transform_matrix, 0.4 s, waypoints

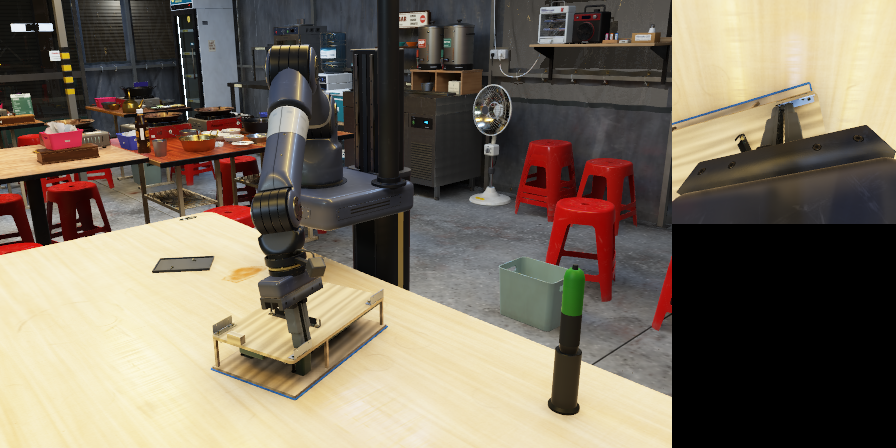R 452 493 843, -5 18 -98, 95 31 1, 6. Base. Camera 977 1285 1332, -58 -76 -29, -79 61 -3
matrix: -0.309 0.950 -0.050 0.452 0.933 0.313 0.175 0.493 0.182 0.007 -0.983 0.843; gripper: 0.006
base: 0.000 0.000 0.000

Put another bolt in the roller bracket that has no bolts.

matrix: -0.309 0.950 -0.050 0.452 0.935 0.313 0.165 0.493 0.172 0.004 -0.985 0.843; gripper: 0.021
